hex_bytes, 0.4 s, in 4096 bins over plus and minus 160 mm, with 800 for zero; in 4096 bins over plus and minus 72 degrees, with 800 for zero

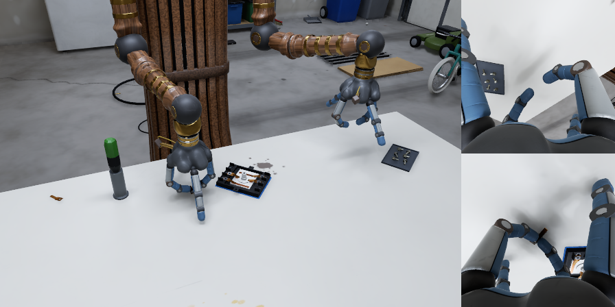R -115 728 881, 0 100 0, 95 0 31, 4, tips 0 -13 162, 129 0 171, 0 11 161, -125 0 172. L 426 616 1103, 0 100 0, -93 0 -36, 33, tips 0 26 163, 145 0 158, 0 -26 163, -145 0 159. Base. Camera 745, 0 56 83, 100 -1 0

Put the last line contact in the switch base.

8268597298008008AFFF08007F980E8117FE7F080080C80C7D38007EB800800800800800800D51800800800800800800800800800800800800800800800
